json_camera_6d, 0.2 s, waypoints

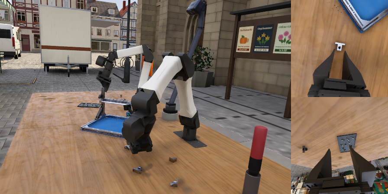R -281 -52 1555, -38 91 17, 6 21 -98, 56. L -58 181 876, -27 74 62, 90 -3 43, 28. Camera 408, 5 -98 -21
{"right": {"position": [-0.281, -0.052, 1.555], "rotation": [0.921, 0.364, 0.139, 0.064, 0.211, -0.975], "gripper": 0.056}, "left": {"position": [-0.058, 0.181, 0.876], "rotation": [-0.335, -0.675, 0.658, 0.903, -0.031, 0.428], "gripper": 0.028}}

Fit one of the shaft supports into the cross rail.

{"right": {"position": [-0.281, -0.052, 1.555], "rotation": [0.921, 0.363, 0.139, 0.064, 0.210, -0.976], "gripper": 0.056}, "left": {"position": [-0.058, 0.184, 0.874], "rotation": [-0.356, -0.673, 0.648, 0.894, -0.043, 0.446], "gripper": 0.028}}
